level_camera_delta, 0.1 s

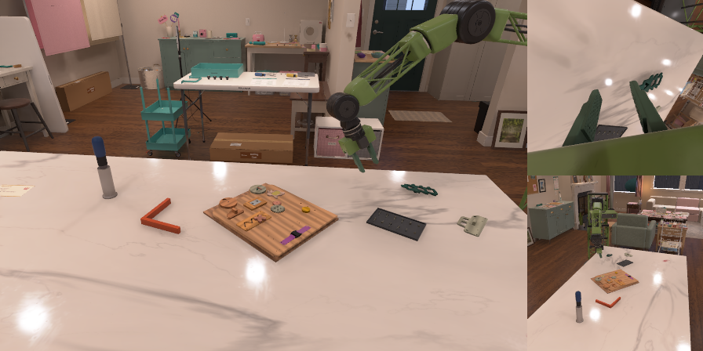R 374 520 1089, 48 88 -5, 84 -44 30, 47. Base. Camera 593, 0 45 89, 100 0 0

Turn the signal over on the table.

R524504491482473489500
